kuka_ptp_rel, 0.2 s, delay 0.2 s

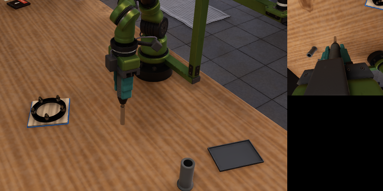R joints -26 22 26 81 -40 91 32, 332 311 242, 7 0 -100, -11 -99 -1, 34. Camera 685 932 802, -44 -64 -63, -83 56 0

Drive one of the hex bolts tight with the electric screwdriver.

PTP_REL {A1 4.92, A2 -1.81, A3 -2.84, A4 2.19, A5 2.20, A6 -0.55, A7 -1.07}
GRIP(0.0)
